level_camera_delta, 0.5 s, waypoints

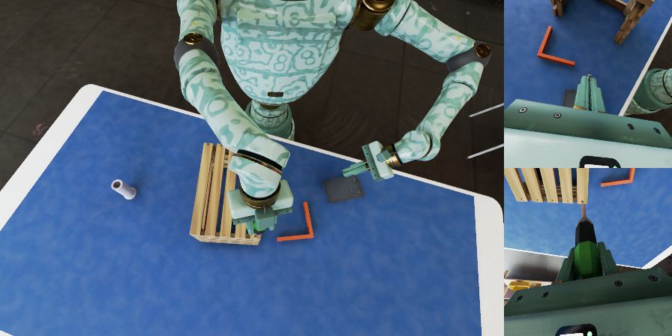R 29 520 91, 6 96 -29, 98 1 22, 34. L 327 722 301, -70 71 -9, -14 -1 99, 2. Base. Camera 910, 2 92 40, 100 -2 0

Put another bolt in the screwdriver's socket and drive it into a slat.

R506500508501502497490 L500500500500500500499 B500500500
